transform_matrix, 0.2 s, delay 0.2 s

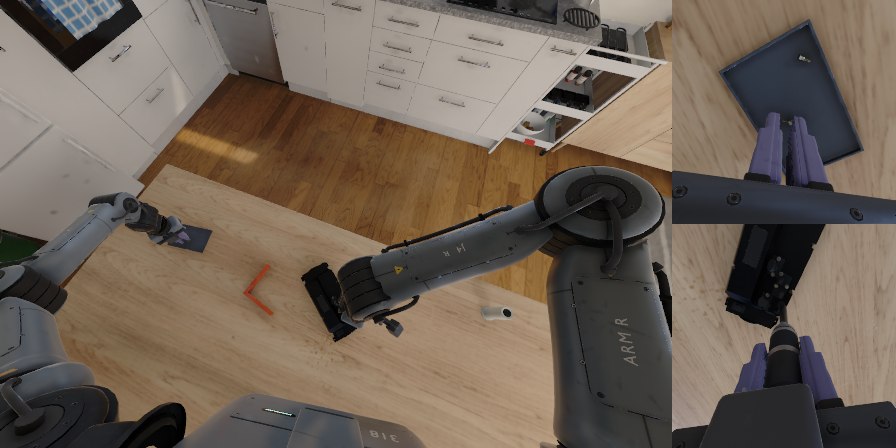R 247 -38 215, -1 -1 -100, 97 -25 -1, 30. L 382 639 41, 2 7 -100, 76 -65 -3, 11. Base. Head 10 68. Camera 216 10 860, 37 7 -93, 18 -98 0
right matrix: 0.247 0.969 -0.013 0.247 0.969 -0.247 -0.009 -0.038 -0.012 -0.011 -1.000 0.215; gripper: 0.030
left matrix: 0.654 0.756 0.020 0.382 0.753 -0.654 0.072 0.639 0.068 -0.032 -0.997 0.041; gripper: 0.011
base: 0.000 0.000 0.000
head: 0.176 1.186

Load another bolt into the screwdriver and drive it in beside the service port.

right matrix: 0.247 0.969 -0.013 0.247 0.969 -0.248 -0.008 -0.038 -0.011 -0.011 -1.000 0.216; gripper: 0.001
left matrix: 0.942 0.331 -0.063 0.380 0.336 -0.936 0.108 0.640 -0.023 -0.123 -0.992 0.041
head: 0.179 1.186
